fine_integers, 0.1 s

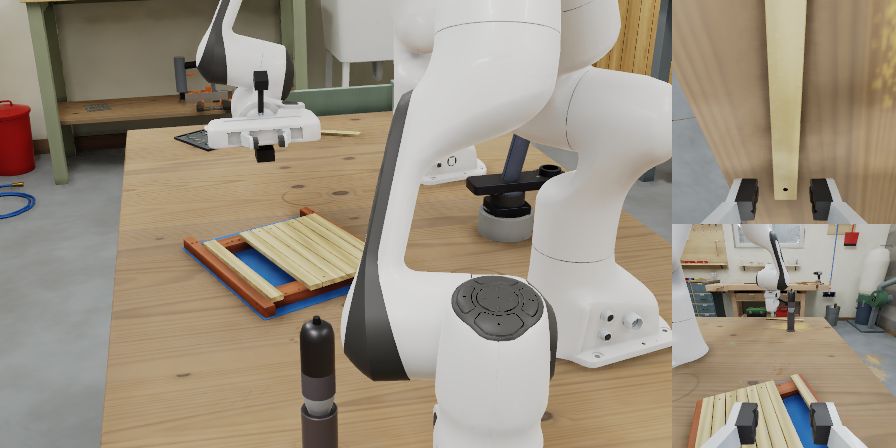R 430 -46 196, 0 100 0, 100 0 0, 36. L 361 795 43, 0 0 -100, -17 -99 0, 36. Camera 587 1299 625, -18 -90 -40, -98 21 -2
42997,-4551,19628,-12074,-12114,-12088,3561,36092,79539,4286,-31254,2658,-4,3562

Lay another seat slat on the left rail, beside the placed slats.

42987,-4532,19639,-12076,-12120,-12090,3561,36042,79407,2986,-31265,2523,-4,3562
